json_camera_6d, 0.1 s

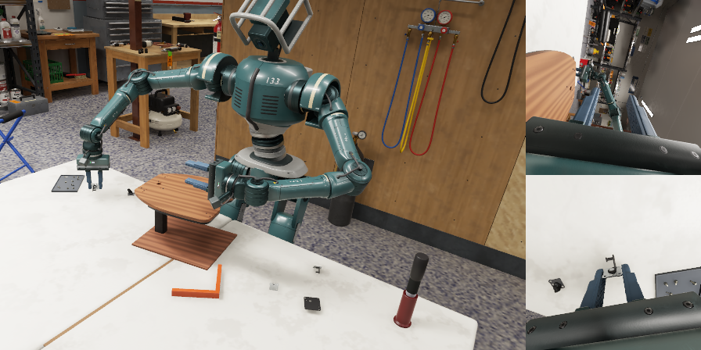R -642 40 1596, -10 91 41, -97 0 -24, 27. L -205 -7 1179, -90 -25 35, 9 -91 -41, 44. Base. Camera 808, 10 -91 -41
{"right": {"position": [-0.642, 0.040, 1.596], "rotation": [0.215, 0.423, -0.880, -0.972, 0.004, -0.235], "gripper": 0.027}, "left": {"position": [-0.205, -0.007, 1.179], "rotation": [-0.424, 0.338, -0.840, 0.095, -0.906, -0.413], "gripper": 0.044}, "base": [0.000, 0.000, 0.000]}

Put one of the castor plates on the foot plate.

{"right": {"position": [-0.642, 0.040, 1.596], "rotation": [0.215, 0.423, -0.880, -0.972, 0.004, -0.235], "gripper": 0.016}, "left": {"position": [-0.205, -0.007, 1.179], "rotation": [-0.424, 0.338, -0.840, 0.095, -0.906, -0.412], "gripper": 0.026}, "base": [0.000, 0.000, 0.000]}
